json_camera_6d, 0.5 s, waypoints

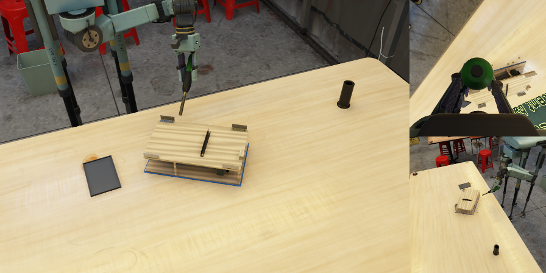R -57 -215 1419, 6 92 38, 88 13 -45, 30. Base. Camera 1713, -3 -73 -68
{"arm": {"position": [-0.057, -0.215, 1.419], "rotation": [0.466, -0.364, 0.806, 0.883, 0.133, -0.450], "gripper": 0.030}, "base": [0.000, 0.000, 0.000]}

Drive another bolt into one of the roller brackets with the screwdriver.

{"arm": {"position": [-0.080, -0.187, 1.463], "rotation": [0.271, -0.346, 0.898, 0.962, 0.113, -0.247], "gripper": 0.001}, "base": [0.000, 0.000, 0.000]}
